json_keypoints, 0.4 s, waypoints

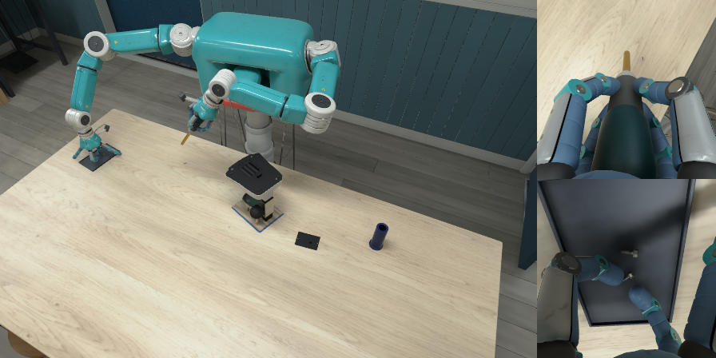R 363 -618 8, 0 0 -100, 92 39 0, 12, tips 0 -13 111, 95 0 110, 0 13 111, -96 0 108. L 375 -93 318, 0 -57 -82, -35 -77 53, 23, tips 0 17 123, 16 0 123, 0 -19 122, -18 0 122. Base. Camera 1212 430 1079, -64 -21 -74, -29 96 -1
{"right": {"points": [363.5, -618.3, 127.7, 348.5, -624.3, 7.7, 378.2, -611.8, 7.7], "thumb": [0.0, -12.8, 111.2], "index": [94.7, 0.0, 110.0], "middle": [0.0, 12.8, 111.0], "ring": [-96.4, 0.0, 108.5]}, "left": {"points": [375.1, -24.9, 416.3, 367.9, -109.7, 329.0, 382.6, -76.9, 306.3], "thumb": [0.0, 17.0, 122.8], "index": [16.0, 0.0, 122.8], "middle": [0.0, -18.9, 122.1], "ring": [-18.1, 0.0, 122.0]}, "base": [0.0, 0.0, 0.000]}

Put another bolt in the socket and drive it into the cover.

{"right": {"points": [362.9, -619.0, 118.6, 347.9, -625.1, -1.4, 377.8, -612.6, -1.4], "thumb": [0.0, -12.1, 111.2], "index": [96.8, 0.0, 107.9], "middle": [0.0, 12.9, 111.0], "ring": [-96.4, 0.0, 108.2]}, "left": {"points": [375.3, -24.7, 417.0, 370.5, -103.7, 325.8, 380.0, -82.4, 311.0], "thumb": [0.0, -4.0, 109.8], "index": [-15.0, -8.0, 100.8], "middle": [0.0, 14.1, 99.1], "ring": [10.9, -8.0, 103.0]}, "base": [0.2, 0.0, 0.000]}
